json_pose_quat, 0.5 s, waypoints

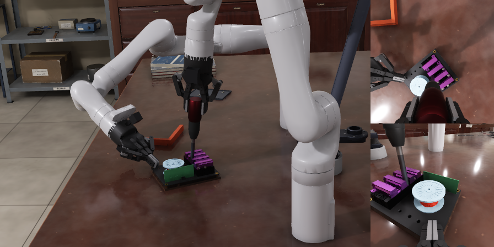R 480 -2 796, -72 52 -46, 58 81 1, 0. L 342 20 967, 12 -7 -99, -97 22 -13, 37. Camera 175 1571 1524, 12 -92 -36, -99 -10 -7
{"right": {"position": [0.480, -0.002, 0.796], "rotation": [0.491, -0.259, -0.815, -0.164], "gripper": 0.000}, "left": {"position": [0.342, 0.020, 0.967], "rotation": [0.025, -0.619, 0.782, -0.066], "gripper": 0.037}}

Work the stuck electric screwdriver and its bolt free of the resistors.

{"right": {"position": [0.489, -0.011, 0.764], "rotation": [0.461, -0.277, -0.829, -0.154]}, "left": {"position": [0.328, 0.019, 0.967], "rotation": [0.019, -0.612, 0.788, -0.064], "gripper": 0.028}}
